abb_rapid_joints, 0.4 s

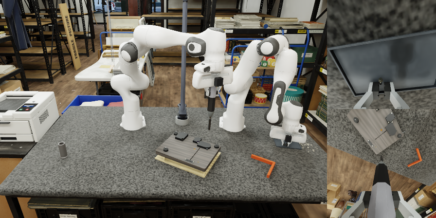R joints 7 24 50 77 -19 85 30, 528 106 455, 4 2 -100, -42 91 0, 32. L joints -46 19 -1 160 9 2 -76, 290 638 17, 0 0 -100, 33 94 0, 8. Camera 1585 -92 879, -90 -3 -44, -3 100 0
T_ROB_R: MoveAbsJ [7.3,24.0,49.6,77.1,-19.4,84.7,30.4], vmax, fine, tool0;
T_ROB_R: g_MoveTo 32.3;
T_ROB_L: MoveAbsJ [-46.5,18.8,-1.4,159.8,8.7,1.8,-75.8], vmax, fine, tool0;
T_ROB_L: g_MoveTo 7.9;

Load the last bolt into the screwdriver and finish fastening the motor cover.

T_ROB_R: MoveAbsJ [7.3,24.0,49.6,76.9,-19.4,84.9,30.4], vmax, fine, tool0;
T_ROB_R: g_MoveTo 22.3;
T_ROB_L: MoveAbsJ [-46.4,19.1,-1.2,159.7,8.8,1.6,-75.6], vmax, fine, tool0;
T_ROB_L: g_MoveTo 9.0;
